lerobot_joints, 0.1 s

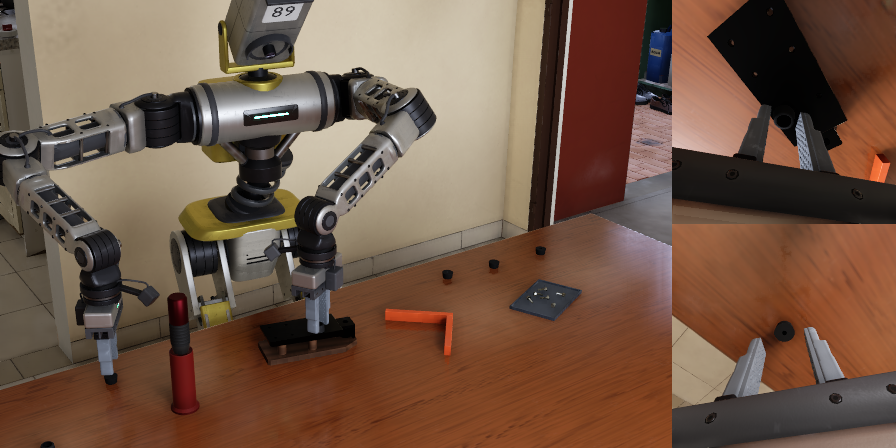R joints 86 76 -105 98 -94 72 -46, 396 -420 44, 0 0 -100, 93 -36 0, 42. L joints 99 -3 -121 74 -70 63 -72, 453 -48 63, 0 0 -100, -63 78 0, 28. Torso joints 364. Base. Camera 1903 -668 916, -84 38 -39, 41 91 0
{"right_j1.pos": 85.6, "right_j2.pos": 76.5, "right_j3.pos": -104.6, "right_j4.pos": 98.4, "right_j5.pos": -93.9, "right_j6.pos": 71.7, "right_j7.pos": -46.3, "right_grip.pos": 39, "left_j1.pos": 99.3, "left_j2.pos": -3.1, "left_j3.pos": -120.9, "left_j4.pos": 73.8, "left_j5.pos": -70.5, "left_j6.pos": 63.4, "left_j7.pos": -71.6, "left_grip.pos": 26, "t1.pos": 364.2, "forward.pos": 0.0, "left.pos": 0.0, "turn_left.pos": 0.0}

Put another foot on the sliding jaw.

{"right_j1.pos": 86.4, "right_j2.pos": 75.3, "right_j3.pos": -108.7, "right_j4.pos": 97.3, "right_j5.pos": -93.9, "right_j6.pos": 68.4, "right_j7.pos": -46.1, "right_grip.pos": 39, "left_j1.pos": 99.2, "left_j2.pos": -3.1, "left_j3.pos": -121.0, "left_j4.pos": 73.7, "left_j5.pos": -70.5, "left_j6.pos": 63.3, "left_j7.pos": -71.6, "left_grip.pos": 26, "t1.pos": 364.9, "forward.pos": 0.0, "left.pos": 0.0, "turn_left.pos": 0.0}
